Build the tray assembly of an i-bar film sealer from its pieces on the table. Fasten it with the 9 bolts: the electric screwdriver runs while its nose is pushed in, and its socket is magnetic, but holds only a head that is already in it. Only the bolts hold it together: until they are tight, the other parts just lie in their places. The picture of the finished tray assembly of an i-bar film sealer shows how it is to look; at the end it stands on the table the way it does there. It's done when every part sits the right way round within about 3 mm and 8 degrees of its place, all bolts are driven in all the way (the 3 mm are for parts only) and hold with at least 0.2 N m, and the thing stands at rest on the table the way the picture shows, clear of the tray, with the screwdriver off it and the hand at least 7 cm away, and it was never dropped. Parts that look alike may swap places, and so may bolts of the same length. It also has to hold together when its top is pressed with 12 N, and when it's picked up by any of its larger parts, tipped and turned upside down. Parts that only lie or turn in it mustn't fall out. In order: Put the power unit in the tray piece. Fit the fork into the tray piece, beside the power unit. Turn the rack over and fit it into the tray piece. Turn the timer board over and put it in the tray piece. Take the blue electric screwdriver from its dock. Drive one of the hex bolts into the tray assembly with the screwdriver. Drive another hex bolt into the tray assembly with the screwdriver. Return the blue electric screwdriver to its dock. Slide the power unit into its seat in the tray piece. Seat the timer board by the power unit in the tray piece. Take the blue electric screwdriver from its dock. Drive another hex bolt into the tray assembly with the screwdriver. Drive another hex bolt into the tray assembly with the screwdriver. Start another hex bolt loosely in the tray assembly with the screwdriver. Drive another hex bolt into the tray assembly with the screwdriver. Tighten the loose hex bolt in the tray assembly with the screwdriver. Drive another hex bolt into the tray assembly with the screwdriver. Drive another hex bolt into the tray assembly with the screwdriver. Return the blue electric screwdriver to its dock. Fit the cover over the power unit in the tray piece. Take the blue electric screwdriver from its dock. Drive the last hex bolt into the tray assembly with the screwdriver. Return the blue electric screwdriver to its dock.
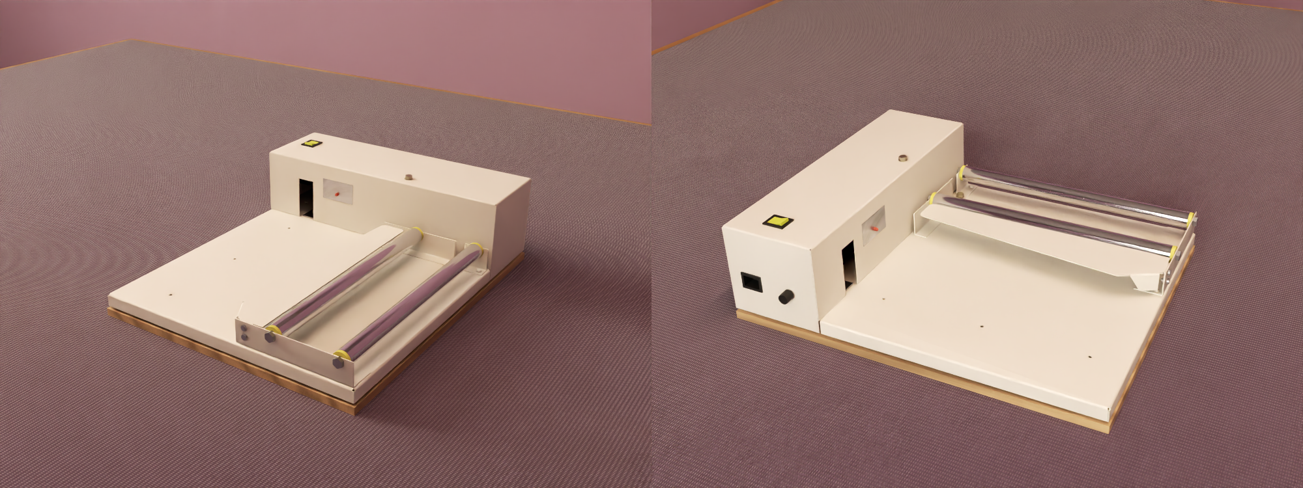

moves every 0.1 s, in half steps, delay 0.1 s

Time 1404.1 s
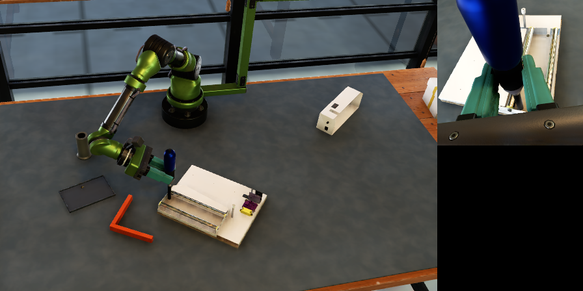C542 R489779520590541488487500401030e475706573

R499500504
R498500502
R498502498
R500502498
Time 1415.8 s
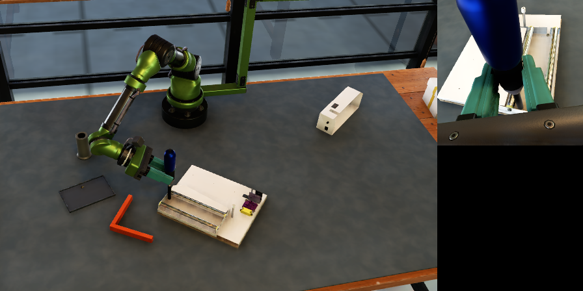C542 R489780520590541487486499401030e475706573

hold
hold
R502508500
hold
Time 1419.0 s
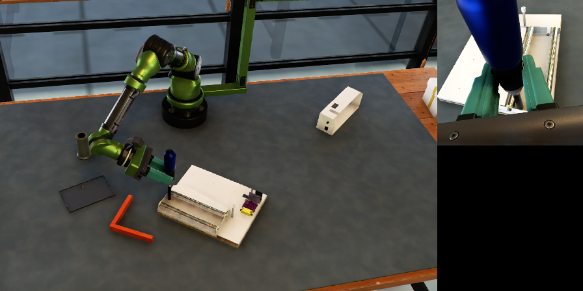C542 R489780520590541487486499401030e475707573

R500508502
R500508500
R500508500
hold
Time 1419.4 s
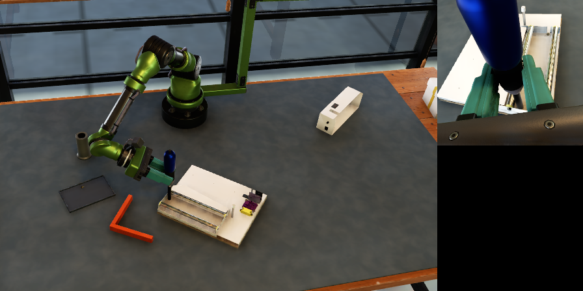C542 R489780520590541487486500401030e475707573

R502508502
hold
hold
hold
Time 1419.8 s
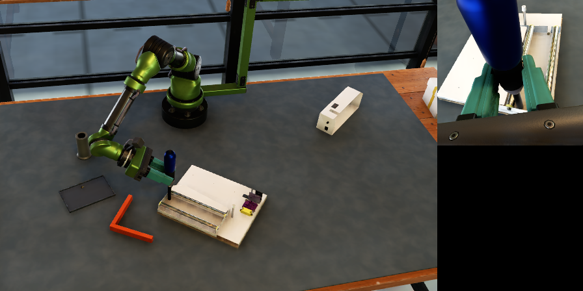C542 R489781520590541488487499401030e475707572

hold
hold
R500508502
hold
hold
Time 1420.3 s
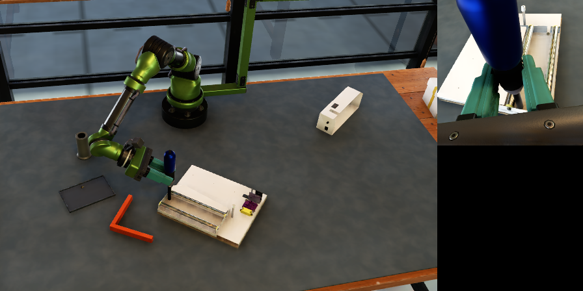C542 R489781520590541487486499401030e475707572

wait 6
R500506500
R500502500
R502500500
R500498500
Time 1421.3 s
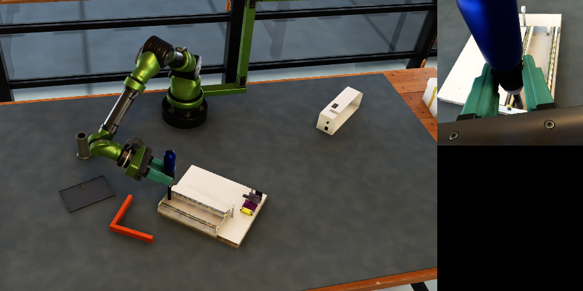C542 R489780520590541487486500401030e475707573

R500498500
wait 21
R500500500
R500498500
R500494500
R500490500
R500486500
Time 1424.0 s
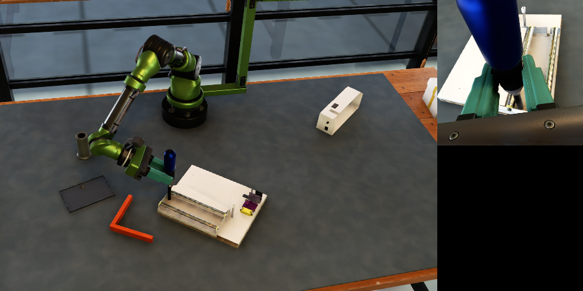C542 R489780520590541487487499401030e475706573

R500486500
R500484500
R500482498
R500484498
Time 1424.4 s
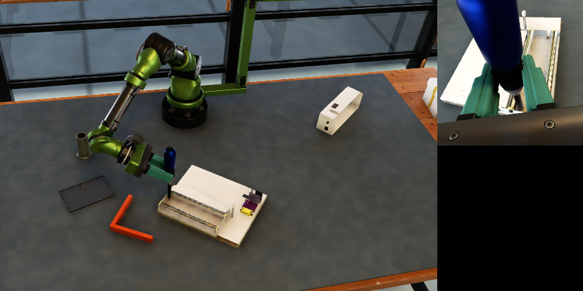C542 R489776520590541488486500401030e475705574

R500488500
R500492500
hold
hold
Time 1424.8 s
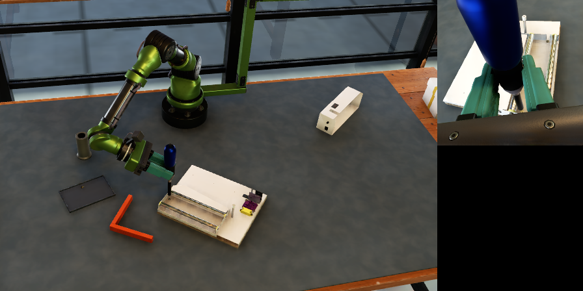C542 R489774520590541488486500401030e476704575

R500498500
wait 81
R500492500
R500482500
R498472502502500500500
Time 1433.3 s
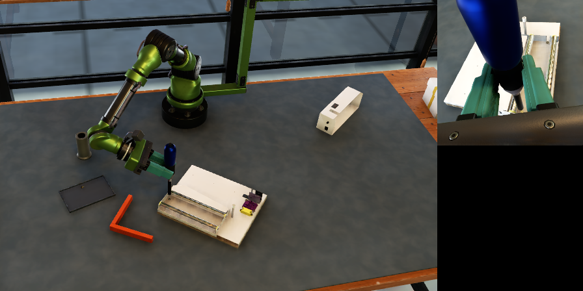C542 R489773520590541487486500401030e476703576

R493464503502502502500
R485456508503506507500
R475452517507512509500
R462454525508520513500
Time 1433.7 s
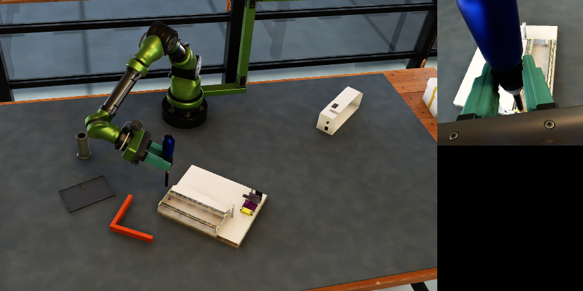C542 R485764522587546484481502402030e478697582

R451460531510526516500
R442466536512530518500
R438472538512534518500
R436476537510536518500
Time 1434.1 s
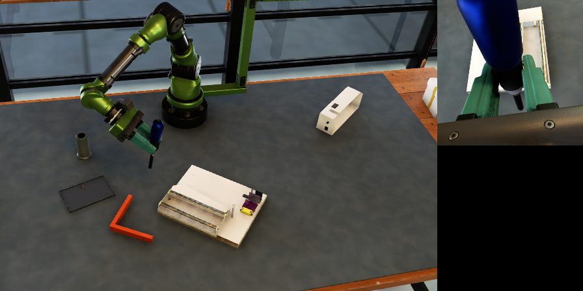C542 R473756530575559469459506409030e482688594

R434480537508538515500
R436482537504538513500
R438482538502538512500
R438482540501540510500
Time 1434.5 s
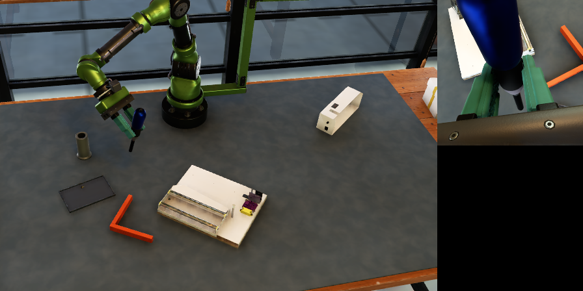C542 R459752538556567452433503426030e485683606

R436484541499540508500
R434486541497540506500
R434490541493542505500
R436492539492542503500
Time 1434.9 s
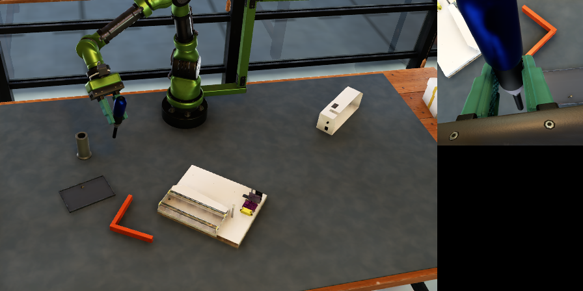C542 R444749547535568436413498450030e487680618

R436494539490540501500
R436496541488538500500
R436498541484538498500
R436500541482538497500
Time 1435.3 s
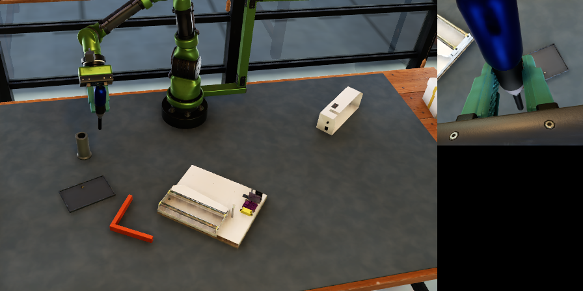C542 R430749556514561422402495479030e487679624

R435504543480536497500
R440508542479532495500
R446516537479528493500
R458522528482522495500e471512449
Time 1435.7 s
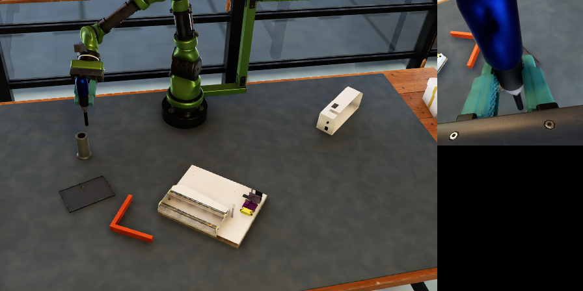C542 R417751565495547412400498504030e483680620

R469524520488516496500
R482524512492510497500
R493522505
R500516502
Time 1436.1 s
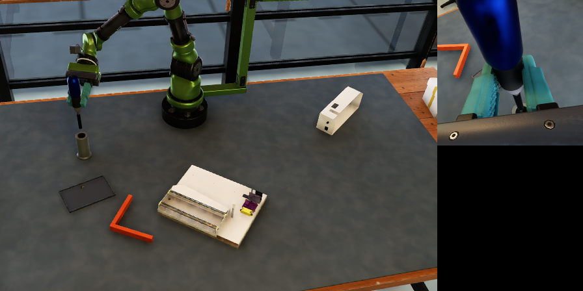C542 R412756567489542410401501513030e478682612

hold
R500500500
hold
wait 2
R500498500498500502500
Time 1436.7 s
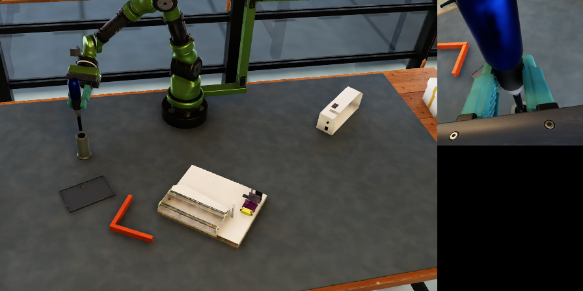C542 R412757568489542410401501513030e477683611

hold
hold
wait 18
R500502500
R500508500
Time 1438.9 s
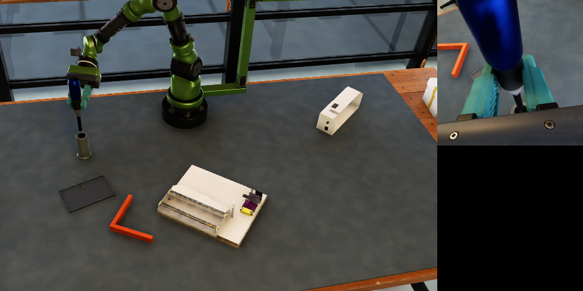C542 R412757568489541410401500513030e477683611

R500518500
R500530500
R500540500
R500548500
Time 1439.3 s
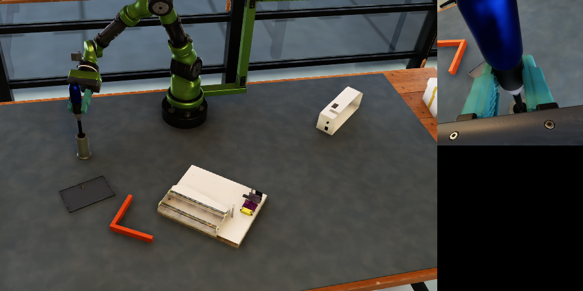C542 R412764567488541410401500513030e472685606

R502552500
R500554500500502500500
R500550500
R502542500
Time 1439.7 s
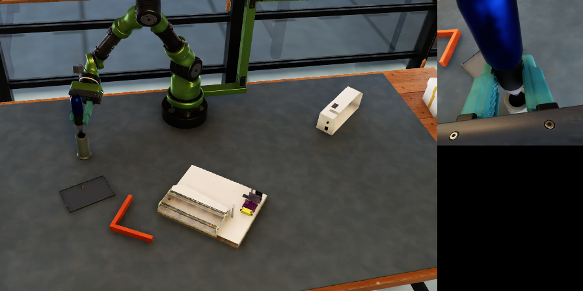C542 R412775567488541410401500513030e464691599

R502534500
R500526502
R500520502
R500514500
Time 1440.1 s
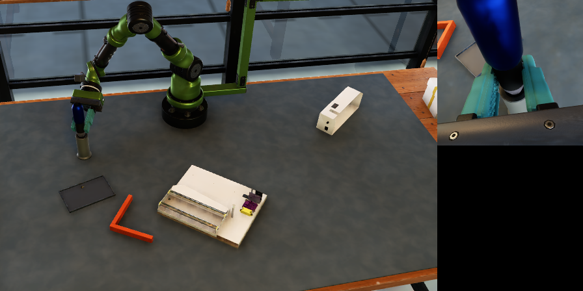C542 R413782567488541410401500513030e459695597

R500510500500500500521
R500504500
hold
R500500500
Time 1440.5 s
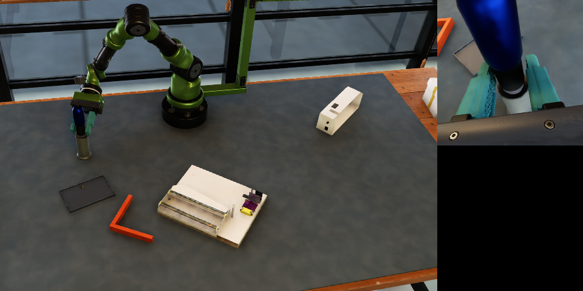C542 R412783567488541410401500513050e458696596

hold
hold
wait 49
R501496508e500502498
R502492516
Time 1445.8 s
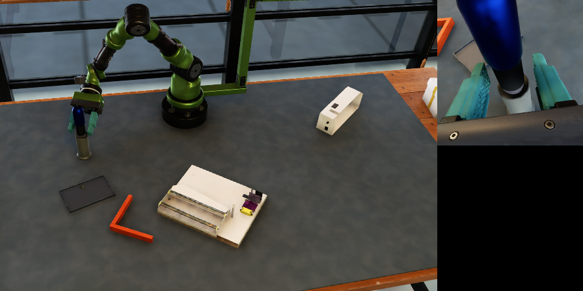C542 R413783568488541410401500513051e458696596

R505486525e504498503
R505480533500500500534
R509470538
R515456538
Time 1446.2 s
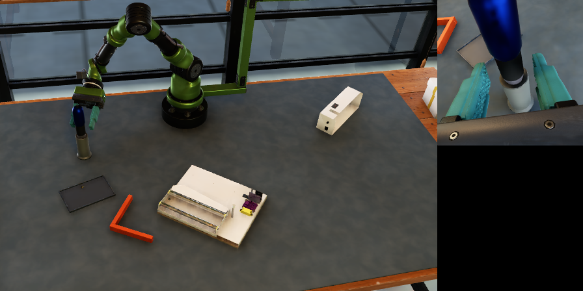C542 R414779574488541410401500513051e460693599

R522442531
R525430524
R528422516500498502500
R529420508501496504500
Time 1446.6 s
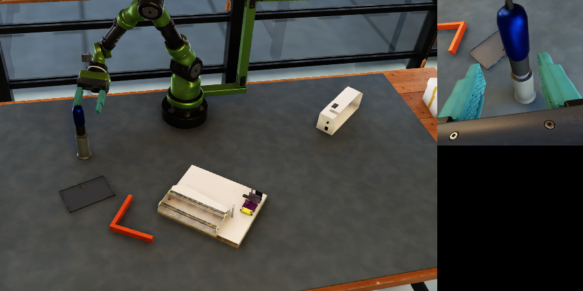C542 R418765580488541410401500513076e475683613

R530432500503496507500
R529446496503494508500
R531450494504494513500e572508635
R538444485507490521500
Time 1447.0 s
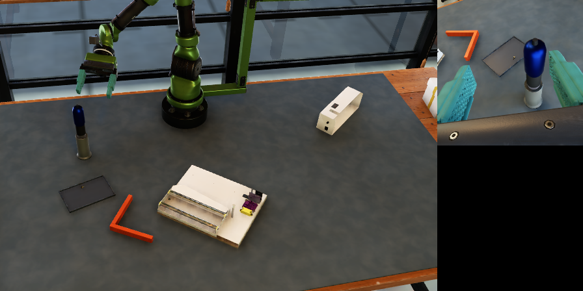C542 R425751580489542410401494509085e494679643

R550436477512486530500
R557438470513482536500
R559444468515478538500
R561454470514476540500
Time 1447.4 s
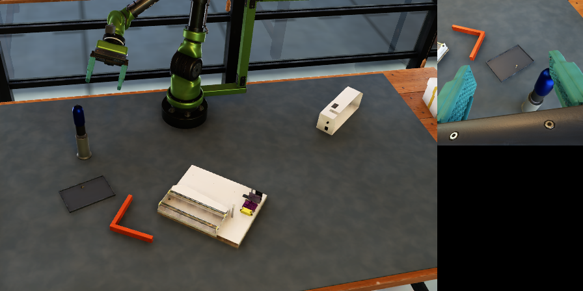C542 R436738575488547413405469497085e510686659

R560464476516474541500
R561474480516472541500
R563480483516470543500
R563488483516470543500
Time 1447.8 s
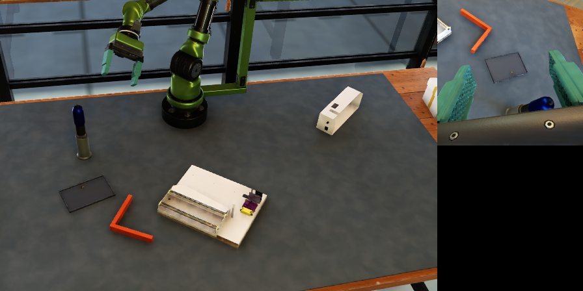C542 R450731570488554417422443474085e518691665

R561490484516468541500
R561492484516466541500
R561494484516466541500
R557496486517466539500
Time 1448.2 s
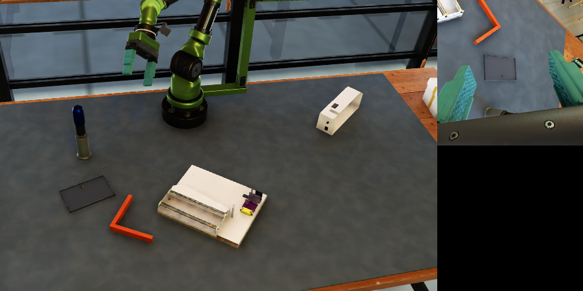C542 R463729567489561421454427450085e521695670

R554494488515466538500
R554496488515466538500
R556496488517464537500
R558498490517462537500e478500511
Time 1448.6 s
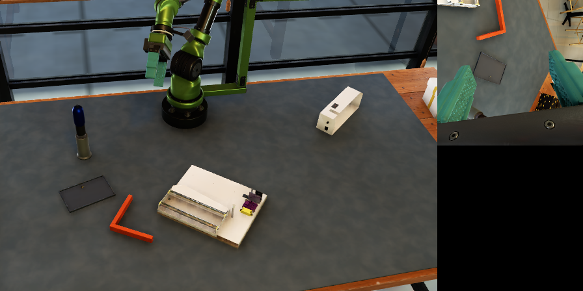C542 R476728564489567426492426434085e520697673

R558500490515462536500
R558500492515462534500
R558502492516460533500
R558502492516460533500
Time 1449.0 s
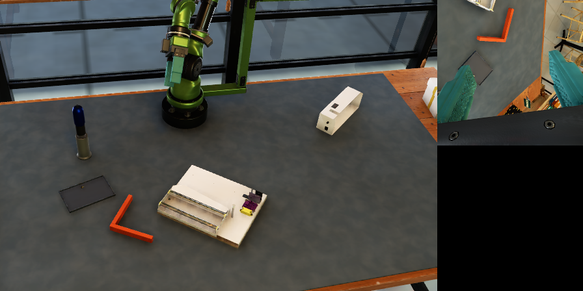C542 R488728562490573432532438429085e516696674

R557504494516460533500
R559504498516458533500
R559504500516458533500
R558506502516458531500
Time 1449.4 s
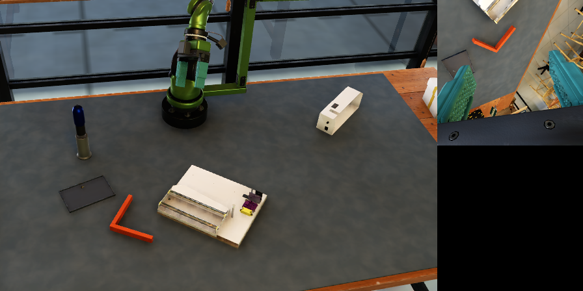C542 R501728561491578438567459438085e511693673

R560508504514456528500
R560512506514456526500
R559514508514456526500
R559516512514454526500
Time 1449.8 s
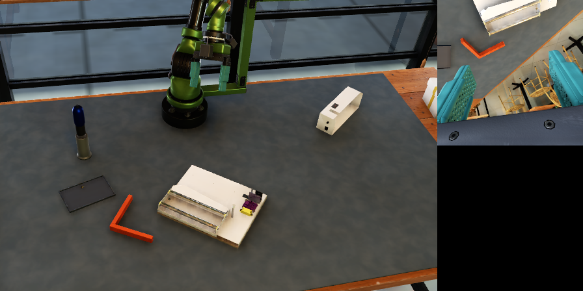C542 R515731562492583445590482461085e506690669

R557518514514454526500
R559518514515454524500
R562518517515454524500
R562520521515452524500
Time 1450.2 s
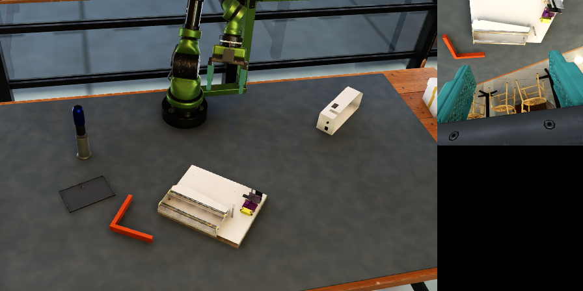C542 R528734566494587452600505495085e501686664

R559520523515452522500
R559524525513452520500
R561526525514452518500
R563528529514450518500
